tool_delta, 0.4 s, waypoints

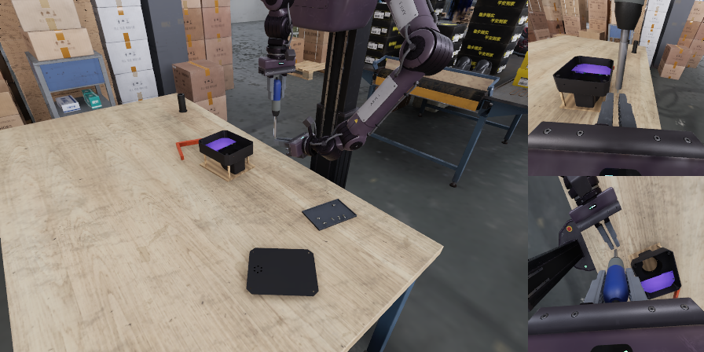R 44 325 977, 0 100 0, -88 1 -47, 30. L 59 491 963, -74 22 64, 65 -1 76, 8. Base. Camera 1394, 1 55 83, 100 -1 0

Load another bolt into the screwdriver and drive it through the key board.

R456524496499499502470 L459494434509462464501 B500500500
